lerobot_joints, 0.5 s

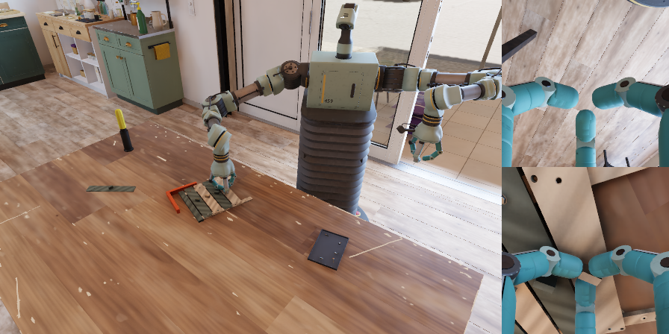R joints 52 63 -55 94 -142 110 84, 466 -429 13, 0 1 -100, 5 100 1, 8, tips 0 -12 132, 11 6 132, -11 6 132. L joints 112 64 -106 130 -113 105 -121, 369 295 173, 0 0 -100, -88 -47 0, 15, tips 0 15 132, 13 -8 133, -14 -8 133. Torso joints 294. Base. Camera 1486 -90 844, -81 -18 -56, -20 98 -3
{"right_j1.pos": 51.6, "right_j2.pos": 62.6, "right_j3.pos": -54.9, "right_j4.pos": 94.3, "right_j5.pos": -141.7, "right_j6.pos": 110.0, "right_j7.pos": 83.7, "right_grip.pos": 6, "right_thumb_x.pos": 0.0, "right_thumb_y.pos": -11.7, "right_thumb_z.pos": 132.1, "right_index_x.pos": 10.7, "right_index_y.pos": 6.0, "right_index_z.pos": 132.4, "right_middle_x.pos": -10.7, "right_middle_y.pos": 6.1, "right_middle_z.pos": 132.4, "left_j1.pos": 112.0, "left_j2.pos": 64.0, "left_j3.pos": -106.1, "left_j4.pos": 129.6, "left_j5.pos": -113.3, "left_j6.pos": 104.7, "left_j7.pos": -121.1, "left_grip.pos": 10, "left_thumb_x.pos": 0.0, "left_thumb_y.pos": 15.3, "left_thumb_z.pos": 132.3, "left_index_x.pos": 13.4, "left_index_y.pos": -7.6, "left_index_z.pos": 132.6, "left_middle_x.pos": -13.7, "left_middle_y.pos": -7.6, "left_middle_z.pos": 132.9, "t1.pos": 294.2, "forward.pos": 0.0, "left.pos": 0.0, "turn_left.pos": 0.0}

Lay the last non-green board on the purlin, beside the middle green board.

{"right_j1.pos": 51.3, "right_j2.pos": 62.6, "right_j3.pos": -55.0, "right_j4.pos": 94.2, "right_j5.pos": -141.5, "right_j6.pos": 109.5, "right_j7.pos": 83.1, "right_grip.pos": 4, "right_thumb_x.pos": 0.0, "right_thumb_y.pos": -11.8, "right_thumb_z.pos": 132.2, "right_index_x.pos": 8.0, "right_index_y.pos": 5.2, "right_index_z.pos": 131.3, "right_middle_x.pos": -8.4, "right_middle_y.pos": 6.0, "right_middle_z.pos": 131.2, "left_j1.pos": 112.0, "left_j2.pos": 64.0, "left_j3.pos": -106.1, "left_j4.pos": 129.6, "left_j5.pos": -113.3, "left_j6.pos": 104.7, "left_j7.pos": -121.1, "left_grip.pos": 10, "left_thumb_x.pos": 0.0, "left_thumb_y.pos": 15.3, "left_thumb_z.pos": 132.3, "left_index_x.pos": 13.4, "left_index_y.pos": -7.6, "left_index_z.pos": 132.6, "left_middle_x.pos": -13.7, "left_middle_y.pos": -7.6, "left_middle_z.pos": 132.9, "t1.pos": 294.2, "forward.pos": 0.0, "left.pos": 0.0, "turn_left.pos": 0.0}
